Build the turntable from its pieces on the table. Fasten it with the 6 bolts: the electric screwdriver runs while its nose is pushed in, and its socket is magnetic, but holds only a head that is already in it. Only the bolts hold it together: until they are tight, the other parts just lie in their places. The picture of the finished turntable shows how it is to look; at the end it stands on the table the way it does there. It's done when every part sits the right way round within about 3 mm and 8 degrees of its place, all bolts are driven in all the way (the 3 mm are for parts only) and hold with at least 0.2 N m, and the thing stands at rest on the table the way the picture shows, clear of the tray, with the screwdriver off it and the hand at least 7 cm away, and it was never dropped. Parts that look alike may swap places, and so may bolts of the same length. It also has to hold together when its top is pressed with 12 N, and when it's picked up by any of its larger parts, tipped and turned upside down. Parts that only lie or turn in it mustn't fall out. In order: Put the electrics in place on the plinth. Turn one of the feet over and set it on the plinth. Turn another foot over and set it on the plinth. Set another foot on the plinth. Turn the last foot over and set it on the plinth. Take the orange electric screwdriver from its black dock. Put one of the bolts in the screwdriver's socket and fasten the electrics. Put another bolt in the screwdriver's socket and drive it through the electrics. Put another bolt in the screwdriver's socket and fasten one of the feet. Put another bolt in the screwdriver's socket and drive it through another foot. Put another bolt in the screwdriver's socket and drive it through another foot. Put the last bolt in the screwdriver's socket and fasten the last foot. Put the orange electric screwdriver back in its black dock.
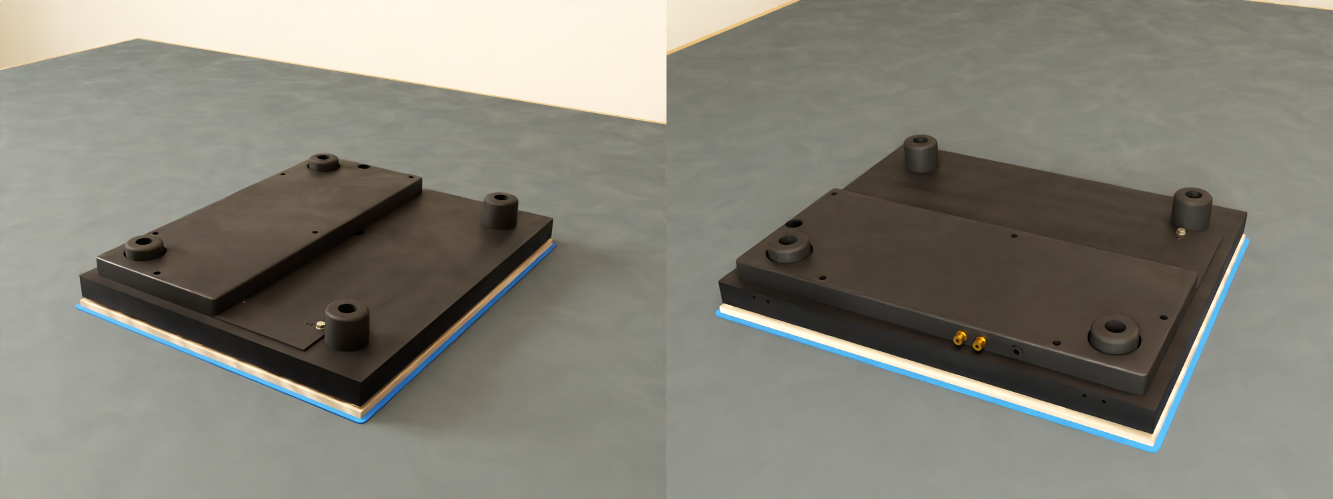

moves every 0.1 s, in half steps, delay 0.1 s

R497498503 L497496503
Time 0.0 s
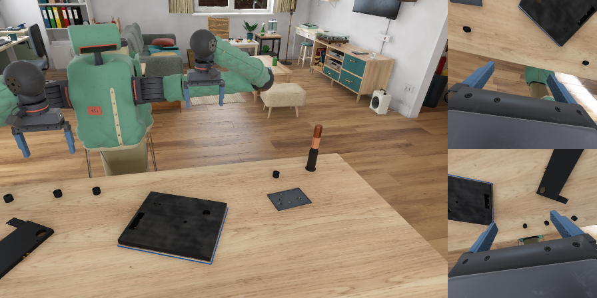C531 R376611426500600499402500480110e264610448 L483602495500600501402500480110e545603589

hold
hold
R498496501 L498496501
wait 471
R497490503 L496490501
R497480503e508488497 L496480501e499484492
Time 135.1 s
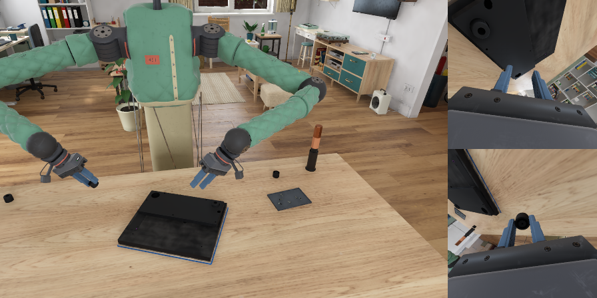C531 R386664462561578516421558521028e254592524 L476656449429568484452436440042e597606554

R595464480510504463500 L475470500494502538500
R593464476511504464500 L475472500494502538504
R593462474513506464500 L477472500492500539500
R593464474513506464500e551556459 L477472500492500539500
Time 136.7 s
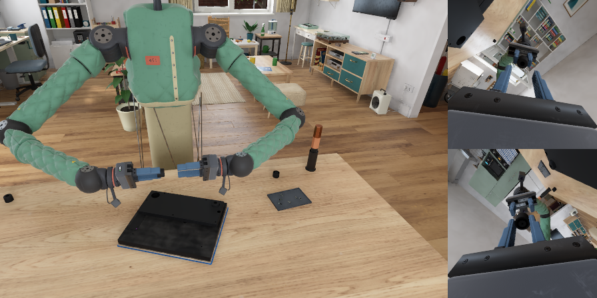C531 R448641445598501518490587548028e291635507 L463641448402500482509414450044e583644566

hold
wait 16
L499496503
L494496502
L487496500
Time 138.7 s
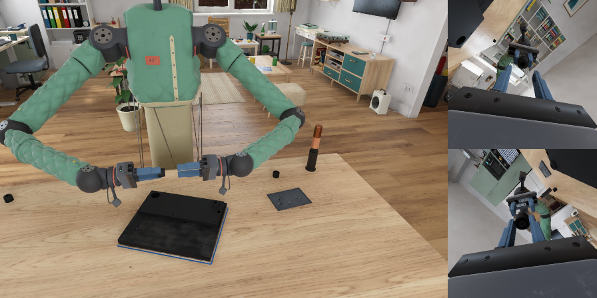C531 R448641445598501518490587548028e291635507 L462641448402500482509414450044e583644566

L476496498
L466496495
L464496494
L466496495
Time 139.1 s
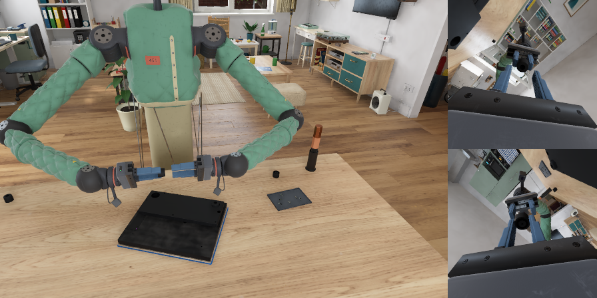C531 R448641445598501518490587548028e291635507 L455641446402500482509414450044e580645562

L471496497
L476496498
L485496499
L492496501
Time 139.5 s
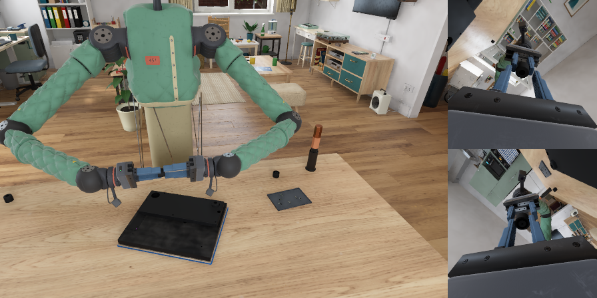C531 R448641445598501518490587548028e291635507 L451641445402500482509414450044e577646559

hold
hold
L501498502498500501460
L501498502498500501460
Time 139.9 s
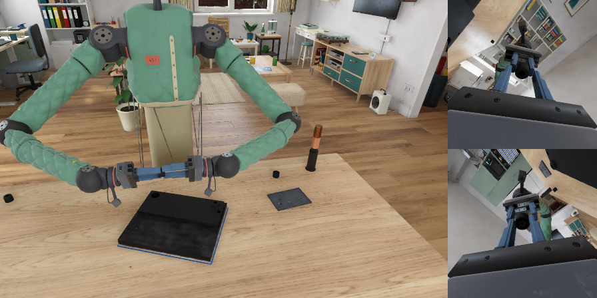C531 R448641445598501518490587548028e291635507 L451641445402500482509413451044e577646559

L499498503500500500460
L501496502500498500466
hold
L501496502500500500500
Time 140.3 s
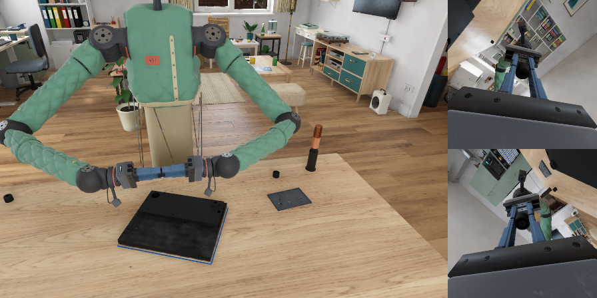C531 R448641445598501518490587548028e291635507 L451641445402500482509413451028e577646559

hold
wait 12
R501498502500500500516
hold
hold
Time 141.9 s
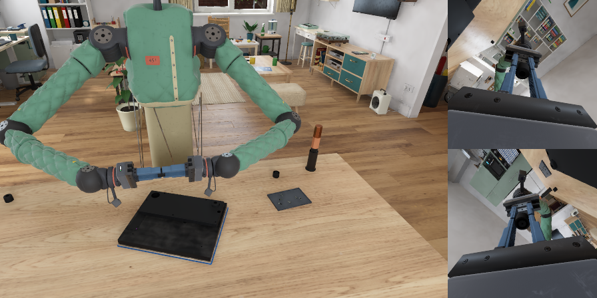C531 R448641445598501518491587548042e291636507 L451641445402500482509413451028e577646559

hold
hold
R496496501 L505498502
R490496501 L509498501499500498500
R478498499e494494502 L515502499502500493500
